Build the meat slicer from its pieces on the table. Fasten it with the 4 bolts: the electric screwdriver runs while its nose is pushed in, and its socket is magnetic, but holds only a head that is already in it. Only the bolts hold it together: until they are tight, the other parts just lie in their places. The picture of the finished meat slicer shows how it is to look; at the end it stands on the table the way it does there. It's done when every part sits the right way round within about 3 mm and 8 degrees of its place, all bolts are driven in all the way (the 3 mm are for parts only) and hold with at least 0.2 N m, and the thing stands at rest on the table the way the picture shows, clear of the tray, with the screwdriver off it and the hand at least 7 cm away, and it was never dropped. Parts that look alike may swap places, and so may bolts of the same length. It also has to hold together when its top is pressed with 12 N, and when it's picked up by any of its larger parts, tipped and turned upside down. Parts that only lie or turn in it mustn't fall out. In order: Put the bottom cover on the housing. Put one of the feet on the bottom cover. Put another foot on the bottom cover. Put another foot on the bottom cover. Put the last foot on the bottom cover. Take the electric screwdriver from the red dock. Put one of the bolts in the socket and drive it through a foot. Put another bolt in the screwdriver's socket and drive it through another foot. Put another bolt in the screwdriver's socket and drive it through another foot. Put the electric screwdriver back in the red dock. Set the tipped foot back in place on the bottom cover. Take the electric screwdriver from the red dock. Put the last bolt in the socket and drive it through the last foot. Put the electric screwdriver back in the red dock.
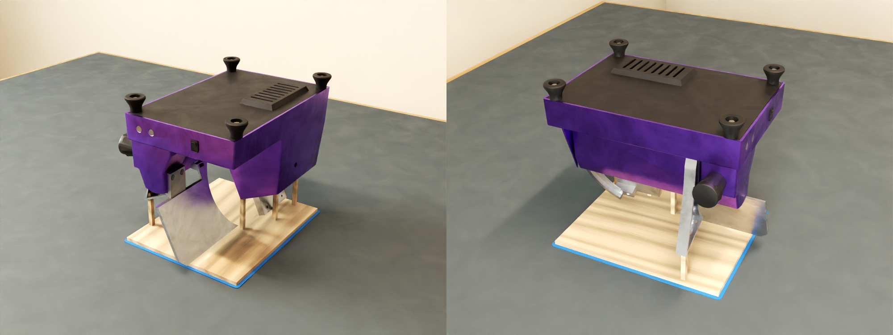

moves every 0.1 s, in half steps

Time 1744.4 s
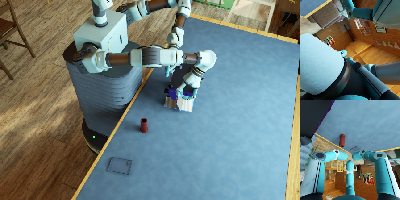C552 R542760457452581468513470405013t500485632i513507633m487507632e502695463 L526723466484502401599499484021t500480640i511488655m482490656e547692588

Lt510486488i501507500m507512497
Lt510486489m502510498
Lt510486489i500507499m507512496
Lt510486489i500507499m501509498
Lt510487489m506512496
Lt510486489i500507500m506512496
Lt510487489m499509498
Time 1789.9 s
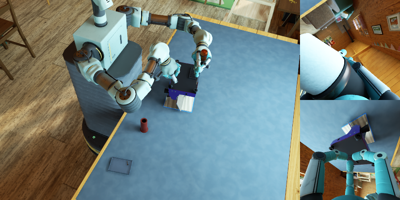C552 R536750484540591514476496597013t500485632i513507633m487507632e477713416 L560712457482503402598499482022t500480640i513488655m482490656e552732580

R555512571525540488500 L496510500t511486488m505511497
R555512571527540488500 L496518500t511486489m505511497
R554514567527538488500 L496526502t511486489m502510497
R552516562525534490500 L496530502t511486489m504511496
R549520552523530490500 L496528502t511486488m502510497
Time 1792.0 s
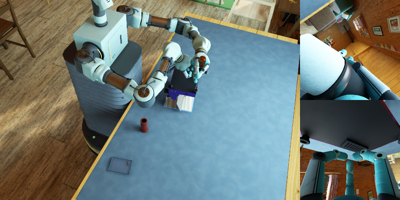C552 R560759504554582519509472595013t500485632i513507633m487507632e494729435 L560723457482502402598499482021t500479639i512488655m485492655e551739581

Lt511486489m502507499
Lt511486488m500507499
Lt511486489m501507499
Lt511486489m500507499
Lt511486489i500507499
Lt511486489m499507500
Lt511486489
Lt511486489i501507500m500507499
Lt511486489m499507499
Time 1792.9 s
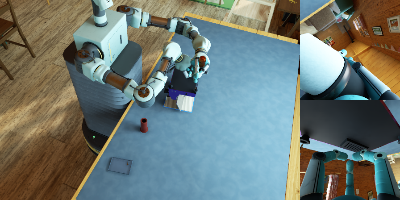C552 R560759504554582519509472595013t500485632i513507633m487507632e494729435 L560722457482502402598499482022t500480640i513488655m483490656e551739581

Lt511486488
Lt511486489i499508499m500508499
Lt511486489i500508499m502509498
Lt511486489i499508499
Lt511486489i499508499m502510498
Lt511486489i498508499
Lt511486489
Lt511486489
Lt511486488i499508499
Lt511486489i497509498
Lt511486489
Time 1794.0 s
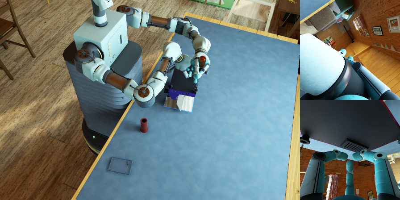C552 R560759504554582519509472595013t500485632i513507633m487507632e494729435 L560722457482502402598499482021t500479638i514487656m486492655e551739581

Lt511486489m499508499
Lt511486489
Lt511486489
Lt511486489i501507499
Lt511486489
Lt511486488
Lt511486489i501506500
Lt511486489i502506500m498507499
Lt511487489
R494498499500496500500 Lt511486489i500507500
R490498495498490500500 Lt511487489m499508499
R481498488498480502500 Lt511487490i500507500
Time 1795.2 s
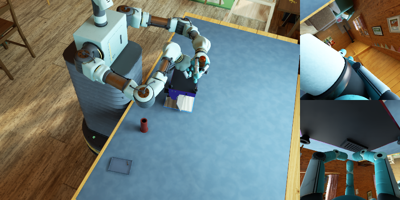C552 R559759504554582520507472596013t500485632i513507633m487507632e493730434 L560722457482502402598499482022t500479639i514487656m485492655e551739581

R470496481498468504500 Lt511487489i501507500m500508499
R462496475498458504500 Lt511486489i500507499
R456494474498450504500 Lt511486489i498509499m499507500
R455494472498446502500 Lt511487490i496510498
R453494472500446500500 Lt511486489i495510498
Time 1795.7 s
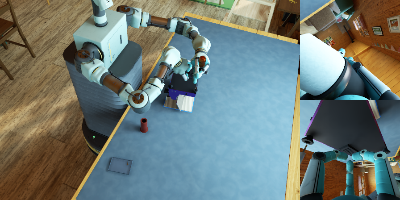C552 R553759500545584531485473595013t500485632i513507633m487507632e487731426 L560722457482503402598499482025t500480640i516485657m483491656e551739581

R453496472502446500500 Lt511486488i498509498m499508499
R454498474504446498500 Lt511486489i498509498m501509499
R460498477506454497500 Lt511486489i498509498m503510498
R468498483504466496500 Lt511486489
R479496490504478498500 Lt511486489i499508498m502509498
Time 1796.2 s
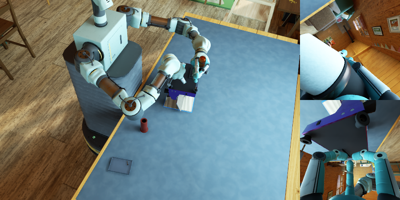C552 R544759495531582547450472582013t500485632i513507633m487507632e480733419 L560723457482503402598499482021t500480640i511489654m483491656e551739581

Lt511486489i499508499m502509498
Lt511486489i499508499m502509498
Lt511486489i500508499m502509498
Lt511486488i501507499
Lt511486489
Lt511486489i502507500
Lt511487489
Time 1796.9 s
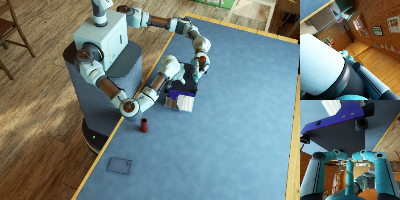C552 R542759494529582550446471579013t500485632i513507633m487507632e479733418 L560722457482503402598499482018t500479639i510489654m486493655e551739581

Lt511486489i502507500
Lt511487489i503506500
Lt511487490i503506500
Lt511487490m499507499
Lt511487489i502507500
Lt511486489
Lt511487489i502506500
Lt511487490i503506500
Lt511487490
Lt511487490
Lt511486489i501507500m499507500
Lt511486488
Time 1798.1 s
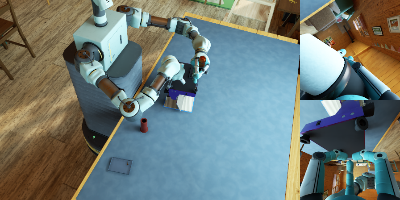C552 R542759494529582550446471579013t500485632i513507633m487507632e479733418 L560723457482503402598499482021t500480640i515487656m485492655e551739581

Lt511486488m498507500
Lt511486489
Lt511487489i500508500m502509498
Lt511486489m504510498
Lt511487490
Lt511487490i497509499
Lt511486489i497510499m502509498
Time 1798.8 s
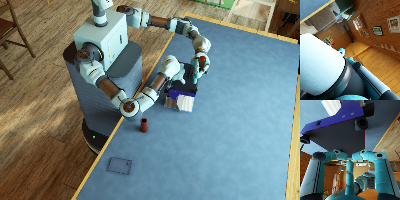C552 R542759494529582550446471579013t500485632i513507633m487507632e479733418 L560723457482503402598499482025t500480640i517485657m483491656e551739581

Lt511486489i496510498
Lt511486488
Lt511486489i495511498
Lt511486489i497510498
Lt511486489i495510498
Lt511486489i497509498
Lt511486488i496510497
Lt511486489i498510497
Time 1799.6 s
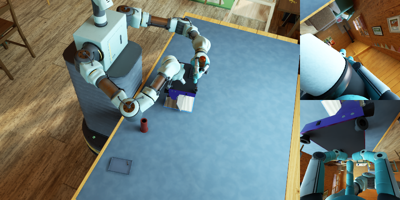C552 R542759494529582550446471579013t500485632i513507633m487507632e479733418 L560723457482503402598499482022t500480639i514486656m485492655e551739581

Lt511486489i496510497
Lt511487490i499509497
Lt511487489i500508497
Lt511486489i502507499
Lt511487489i503506500
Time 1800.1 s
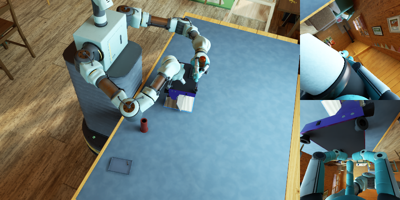C552 R542759494529582550446471579013t500485632i513507633m487507632e479733418 L560723457482503402598499482018t500479638i508491652m485492655e551739581

Lt511487490i505504501
Lt511486489m499507499
Lt511487490i504504501
Lt511487489i505504501
Lt511486489
Lt511487489i503505501m498507499
Lt511487490i504505501
Lt511486489i502505501
Lt511487490i499507499m498507500
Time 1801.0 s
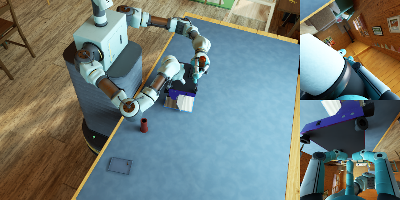C552 R542759494529582550446471579013t500485632i513507633m487507632e479733418 L560723457482503402598499482021t500480640i515487656m485492655e551739581

Lt511486489
Lt511486489
Lt511486488
Lt511486488i500507499
Lt511487489i501506500
Lt511488490
Lt511488491
Lt511488491
Lt511488490m501509498
Lt511487489
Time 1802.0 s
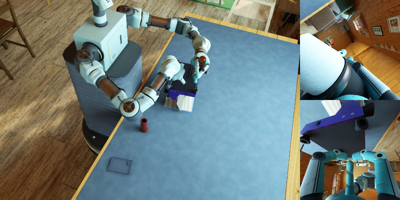C552 R542759494529582550446471579013t500485632i513507633m487507632e479733418 L560723457482503402598499482022t500480639i513488655m484492656e551739581

Lt511486489m501509498
Lt511488490m500508499
Lt511488490m500508499
Lt511487490m500507499
Lt511488491
Lt511487489m500507499
Lt511486489m499507499
Lt511487489
Lt511487490
Lt511486489
Lt511487490
Lt511487489i499507499
Lt511486489
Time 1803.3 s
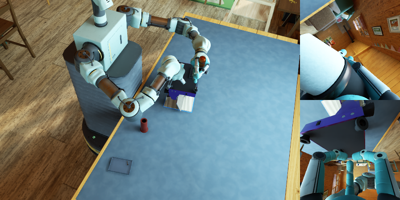C552 R542759494529582550446471579013t500485632i513507633m487507632e479733418 L560723457482503402598499482020t500479639i513488655m486493655e551739581

Lt511487489m498506500
Lt511487490
Lt511487490
Lt511487490i500507500
Lt511486489
Lt511486488
Lt511486489
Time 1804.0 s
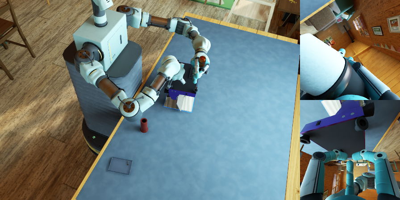C552 R542759494529582550446471579013t500485632i513507633m487507632e479733418 L560722457482503402598499482025t500479639i516485657m483491656e551739581

Lt511486489i495510498
Lt511486489i494511497
Lt511486489
Lt511486489i499508498m502508498
Lt511486488
Lt511486489i501507500m502508498
Lt511486489i502506500
Lt511486489m501507499
